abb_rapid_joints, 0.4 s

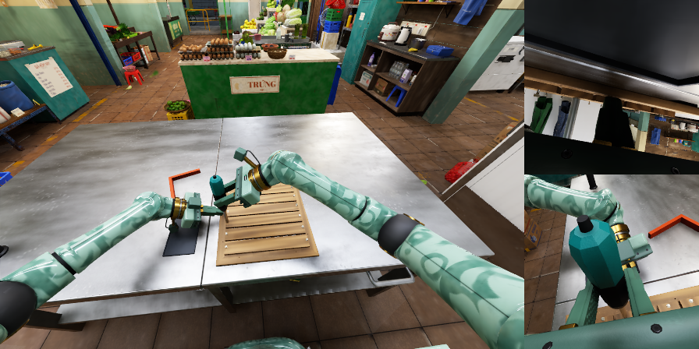R joints 56 19 -55 96 98 -66 -17, 485 82 162, 3 85 -52, 100 -4 -1, 32. L joints 47 39 -57 80 127 -55 117, 525 107 30, 15 -86 -50, 99 17 0, 0. Torso joints 284. Base. Head -6 45. Camera 168 -8 562, 70 -7 -71, -10 -100 0
T_ROB_R: MoveAbsJ [55.6,18.9,-55.1,95.8,98.1,-66.4,-17.1], vmax, fine, tool0;
T_ROB_R: g_MoveTo 32.0;
T_ROB_L: MoveAbsJ [47.0,39.1,-57.4,80.4,127.1,-54.8,117.1], vmax, fine, tool0;
T_ROB_L: g_MoveTo 0.0;
Set_torso [284.1];
Set_base [0.0,0.0,0.0];
Set_head [-5.7,45.0];

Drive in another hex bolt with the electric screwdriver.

T_ROB_R: MoveAbsJ [55.3,18.7,-55.3,95.2,97.8,-66.4,-17.5], vmax, fine, tool0;
T_ROB_R: g_MoveTo 21.9;
T_ROB_L: MoveAbsJ [47.1,39.0,-57.6,80.1,126.9,-54.9,117.2], vmax, fine, tool0;
Set_base [0.0,-0.1,0.0];
